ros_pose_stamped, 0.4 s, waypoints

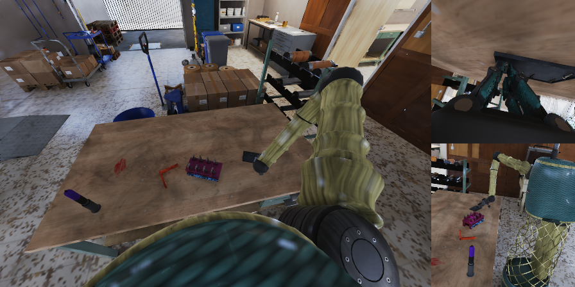R 528 -607 793, 49 -59 -64, 77 64 0, 10. Base. Head -27 47. Camera 121 -37 1614, 61 -31 -73, -45 -89 0
pose: {position: {x: 0.5277, y: -0.6066, z: 0.7933}, orientation: {x: 0.386, y: 0.819, z: -0.180, w: 0.383}}
gripper: {position: 0.0103}
base: {forward: 0.0000, left: 0.0000, turn_left: 0.000}
head: {pan: -0.471, tilt: 0.819}

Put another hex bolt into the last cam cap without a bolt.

pose: {position: {x: 0.5279, y: -0.6071, z: 0.7937}, orientation: {x: 0.386, y: 0.819, z: -0.180, w: 0.383}}
gripper: {position: 0.0064}
